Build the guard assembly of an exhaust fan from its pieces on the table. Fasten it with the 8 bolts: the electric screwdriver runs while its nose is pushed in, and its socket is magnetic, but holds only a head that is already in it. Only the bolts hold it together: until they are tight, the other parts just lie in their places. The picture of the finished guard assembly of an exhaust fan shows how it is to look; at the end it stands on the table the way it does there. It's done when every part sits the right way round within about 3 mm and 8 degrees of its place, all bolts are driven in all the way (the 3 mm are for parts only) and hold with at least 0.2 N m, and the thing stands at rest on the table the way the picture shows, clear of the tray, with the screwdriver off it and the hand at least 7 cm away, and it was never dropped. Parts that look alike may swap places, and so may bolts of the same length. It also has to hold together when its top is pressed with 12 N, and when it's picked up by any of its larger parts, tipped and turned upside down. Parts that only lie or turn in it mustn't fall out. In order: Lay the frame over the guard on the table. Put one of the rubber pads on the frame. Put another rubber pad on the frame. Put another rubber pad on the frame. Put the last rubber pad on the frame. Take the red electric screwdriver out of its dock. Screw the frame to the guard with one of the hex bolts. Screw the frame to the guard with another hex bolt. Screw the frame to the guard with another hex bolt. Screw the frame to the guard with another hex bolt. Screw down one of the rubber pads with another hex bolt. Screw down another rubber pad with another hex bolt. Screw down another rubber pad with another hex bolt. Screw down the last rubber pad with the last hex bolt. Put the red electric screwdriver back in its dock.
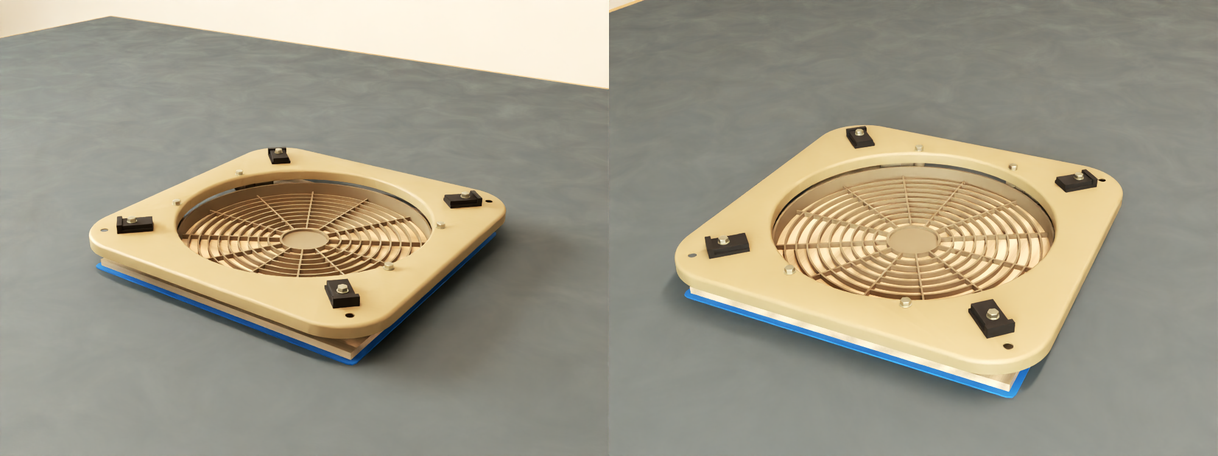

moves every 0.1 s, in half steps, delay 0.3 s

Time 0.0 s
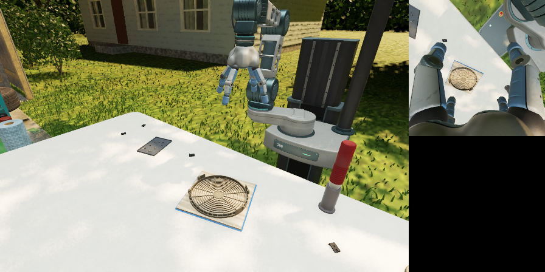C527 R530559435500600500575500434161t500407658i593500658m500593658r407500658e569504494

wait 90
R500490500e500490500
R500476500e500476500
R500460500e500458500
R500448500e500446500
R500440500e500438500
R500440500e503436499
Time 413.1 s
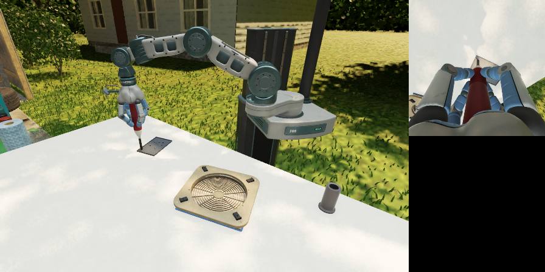C527 R425596459504600497570499571027t500479656i524500656m500526656r477500657e493517453

Rt501521489m504462475
Rt501521489m504462475
R500498500t501521489m504462475
Rt501521489m504462475
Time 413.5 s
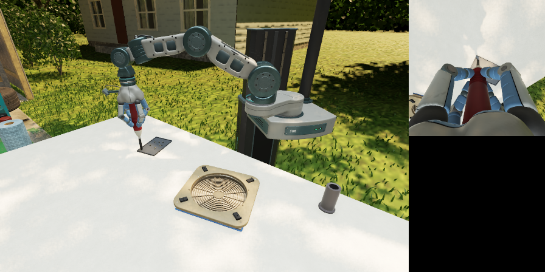C527 R425596459504600497570499571027t500479656i524500656m500526656r477500657e492516454

Rt501521489m504462475
Rt501521489i460500471m504462475
Rt501521489m504462475
Rt501521489m504462474
Rt501521489m504462475
Rt501521489m504462475
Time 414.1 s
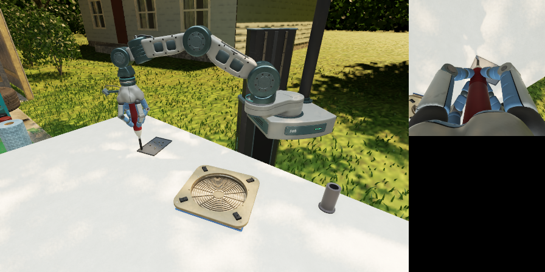C527 R425596459504600497570499571027t500479656i524500656m500525656r477500657e492517454

Rt501521489m504462475
Rt501521489m504462475
R500498500500506500500t501521489m504462475
R497498501500520500500t501521489m504462475
R496498500500530500500t501521489i460500472m504462474
R497500501500528500500t501521489m504462474
R500500500500520500500t501521489m504462474
Rt501521489m504462475
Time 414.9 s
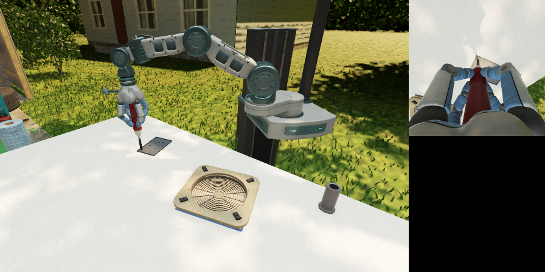C527 R424596459504600497576499565027t500479656i524500656m500525656r477500657e492517454

R500500500500504500500t501521489m504462475
Rt501521489m504462475
Rt501521489m504462474
Rt501521489m504462474
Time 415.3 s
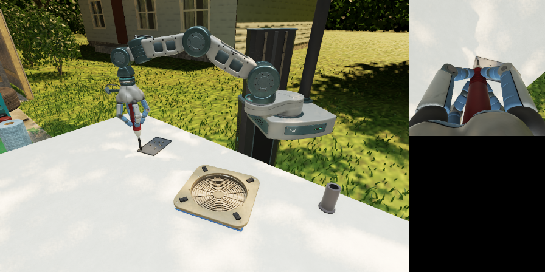C527 R424596459503600497584499555027t500479656i524500656m500525656r477500657e492517454

Rt501521489m504462474
Rt501521489m504462474r537500475
Rt501521489m504462474
Rt501521489m504462474
Rt501521489m504462474
Rt501520489m504462474
Rt501520489m504462474
Rt501520489m504462474
Rt501521489m504462474
Rt501520489m504462474
Rt501520489m504462474
Rt501520489m504462474
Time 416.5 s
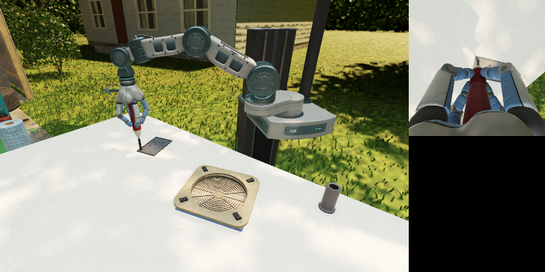C527 R424596459503600497584499554027t500479656i524500656m500525656r477500657e492517454

R504496500500498504500t501520489m504462474
R515488501498494512500t501520490m504462475
R531482505497490523500t501520489m504462474
R552486509497486535500t501520489i460500471m504462474
R566494512497482544500t501520489m504462474
R568506513495480547500t501520489m504462474
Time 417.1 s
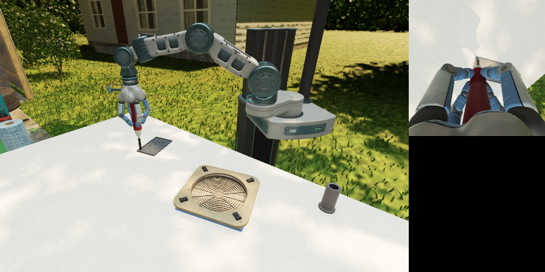C527 R426595459498600496582504557027t500479656i524500656m500525656r477500657e495514454

R564512516495478547500t501520489i460500472m504462474
R561520521495478547500t501520489m504462474
R559526525495478547500t501520489m504462474
R556532527494478545500t501520489m504462474
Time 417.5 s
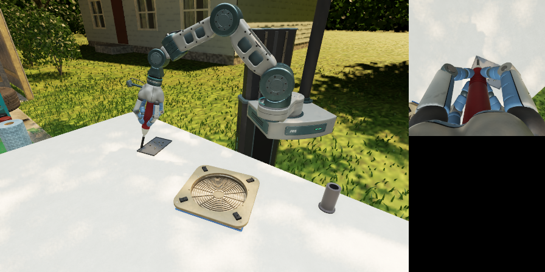C527 R439596462464593489566533568027t500479656i524500656m500525656r477500657e521499452

R549538526497478544500t501520490m504462475
R546542524497478544500t501520490m504462475
R543540521497480544500t501520490m504462475
R535538519499484540500t501520490m504462475
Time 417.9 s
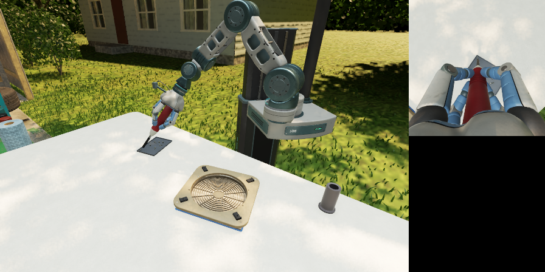C527 R450603467438576478539553575027t500479656i524500656m500525656r477500657e530500461

R527534512501488532500t501520490m504462475
R519528508501492523500t501520490m504462475
R512518504500494516500t501520489m504462474e502544544
R505508503500496509500t501520489m504462474
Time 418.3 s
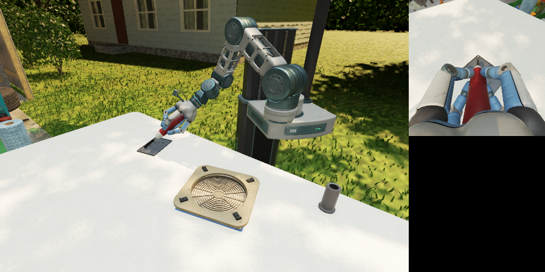C527 R457610470423556470514561578027t500479656i524500656m500525656r477500657e533514479

Rt501520489i460500471m504462474
Rt501520490m504462475
Rt501520490i460500472m504462475
Rt501520490m504462475
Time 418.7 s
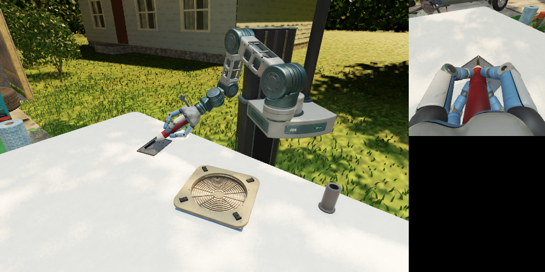C527 R458613471419549468506562578027t500479656i524500656m500525656r477500657e533520485

Rt501520489m504462474
Rt501520489m504462474
Rt501520489m504462474
Rt501520489m504462474
Rt501520489m504462474
Rt501520489m504462474
Rt501520489m504462474
Rt501520489m504462474
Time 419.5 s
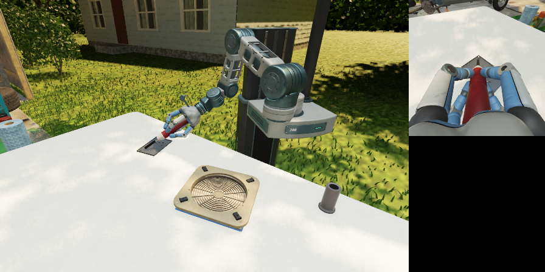C527 R458613471420550467507562578027t500479656i524500656m500525656r477500657e533520485

Rt501520490m504462475
Rt501520490m504462475
Rt501520489m504462474
Rt501520489m504462474
Rt501520490m504462475
R498502499t501520490m504462475
R493506496t501520490m504462475
R489508494t501520490m504462475
R489506494t501520490m504462475
R491502495t501520490m504462475
R493500496t501520490i461500473m504462475
R494498499t501520490m504462475
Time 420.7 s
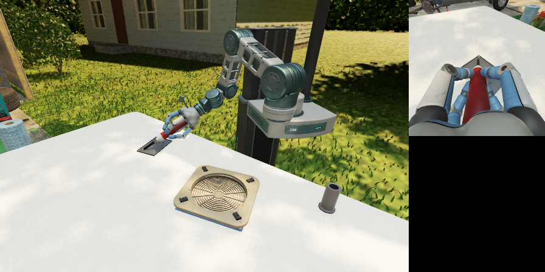C527 R456614470419550467507562578027t500480656i524500656m500526656r477500657e531521485

R494498499t501520490m504462475
R494498499t501520490m504462475
R495498497t501520490m504462475
Rt501520490m504462475
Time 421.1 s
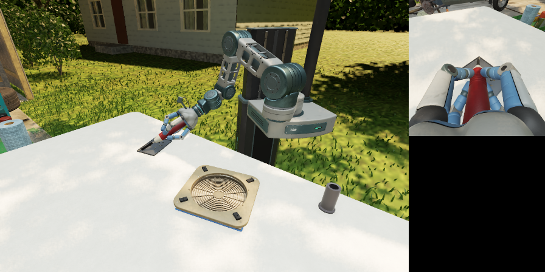C527 R454614469419549467506562578027t500480656i524500656m500526656r477500657e530521484

Rt501520490m504462475
R496500498t501520490m504462475
Rt501520490m504462475
Rt501520490m504462475
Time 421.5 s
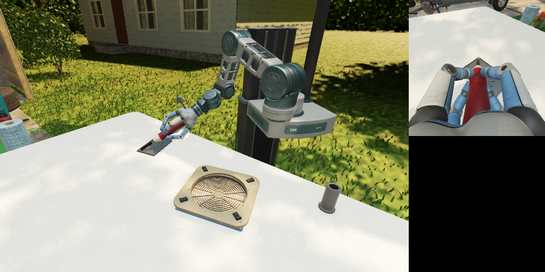C527 R454614469419549467507562578027t500480656i524500656m500525656r477500657e530521484

Rt501520490m504462475
Rt501520490m504462475
Rt501520490m504462475
Rt501520490m504462475
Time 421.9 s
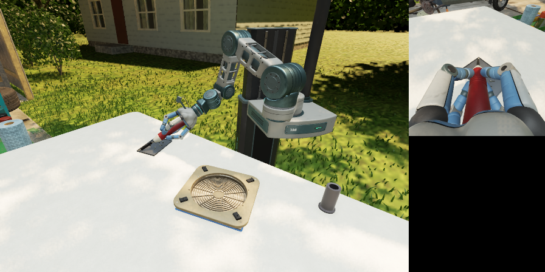C527 R454614469419549467507562578027t500480656i524500656m500525656r477500657e530521484

Rt501520490m504462475
Rt501520490m504462475
Rt501520490m504462475
Rt501520490m504462475
Rt501520490m504462475
Rt501520490m504462475
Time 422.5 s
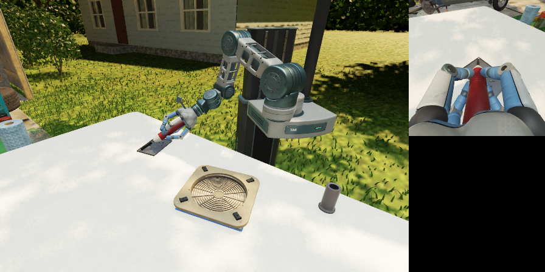C527 R454614469419549467507562578027t500480656i524500656m500525656r477500657e530521484

R497500501t501520490m504462475
R496498503t501520490m504462475
Rt501520490m504462475
Rt501520490m504462475
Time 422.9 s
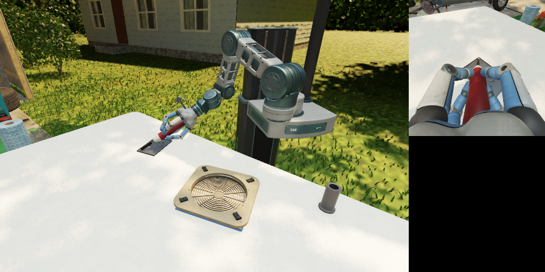C527 R454614469419549467507562578027t500480656i524500656m500525656r477500657e530521484

R500498500t501520489m504462474
R500498500512494504500t501520490m504462475
R501498498544476515500t501520490m504462475
R501500498576458527500t501520490m504462475
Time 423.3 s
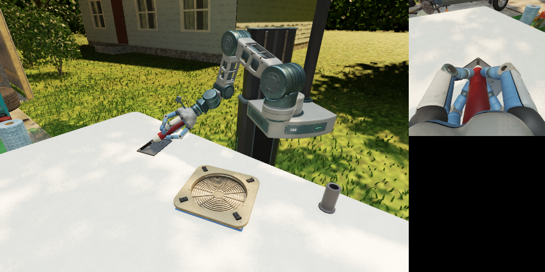C527 R454614469419549467507562578027t500479656i524500656m500525656r477500657e530521484

R501500498591448533500t501520490m504462475
R500502500593448534500t501520489i461500472m505462474
R500500500591448533500t501520489m505462474
R503500499591448533500t501520490i460500472m505462475
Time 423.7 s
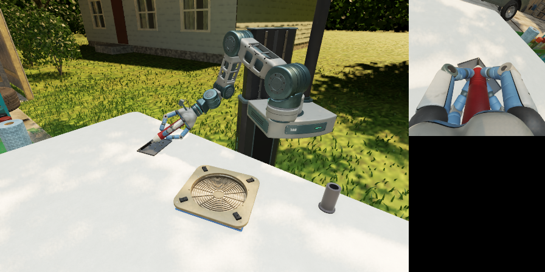C527 R454614469419550469477520595027t500479656i524500656m500525656r477500657e533522480

R502500501593448534500t501520490m505463475
R499500502593448534500t501520490m505463475
R499500502593448534500t501520490i461500473m505463475
R499500502593448534500t501520489m505463475
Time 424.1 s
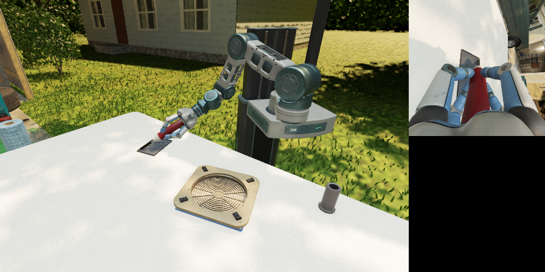C527 R454615470418550472447453570027t500479657i524500656m500525656r477500657e537524476

R500500500591448533500t501520489m505463475
R499498502571462524500t501520489m505463475
R499500502504500500500t501520489i461500472m505463475
R499498497441534478500t501520489i461500473m505463475
